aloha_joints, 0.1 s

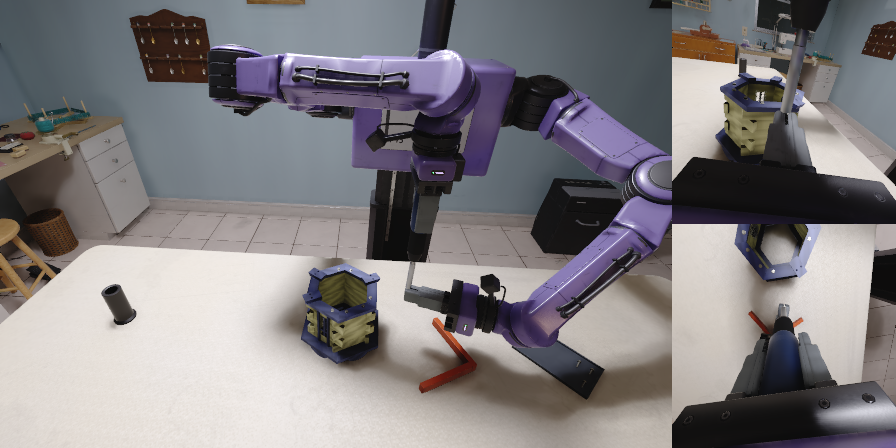R joints 106 26 88 107 71 109 132, 412 -14 324, 0 2 -100, -100 -7 0, 34. L joints 73 37 63 87 29 -64 63, 412 -9 145, -26 -96 -6, -96 26 0, 2. Torso joints 791. Base. Camera 889 -95 620, -82 -12 -56, -15 99 1
[1.278, 0.650, 1.105, 1.521, 0.505, -1.118, 1.107, 0.02, 1.855, 0.446, 1.533, 1.870, 1.238, 1.894, 2.311, 0.37, 0.791, 0.000, 0.000, 0.000]

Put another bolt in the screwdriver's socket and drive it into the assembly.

[1.276, 0.651, 1.108, 1.523, 0.510, -1.123, 1.108, 0.04, 1.845, 0.447, 1.528, 1.876, 1.232, 1.884, 2.320, 0.26, 0.792, 0.000, 0.000, 0.000]
